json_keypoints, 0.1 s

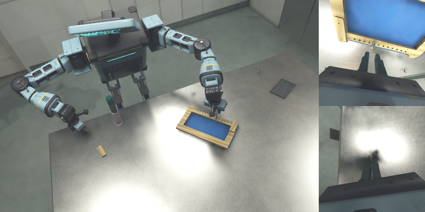R 376 -363 17, -5 8 -100, 88 48 0, 4. L 615 400 89, -16 25 -95, -77 -63 -4, 18. Base. Camera 1403 -82 1197, -65 13 -75, 33 94 -12
{"right": {"points": [381.0, -372.1, 136.6, 364.9, -368.8, 17.1, 386.2, -357.3, 17.0]}, "left": {"points": [633.7, 370.1, 203.1, 600.3, 388.5, 87.8, 629.4, 412.3, 89.3]}, "base": [0.0, 0.0, 0.000]}

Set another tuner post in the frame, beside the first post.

{"right": {"points": [381.0, -372.1, 139.6, 366.8, -367.8, 20.1, 384.3, -358.3, 20.0]}}
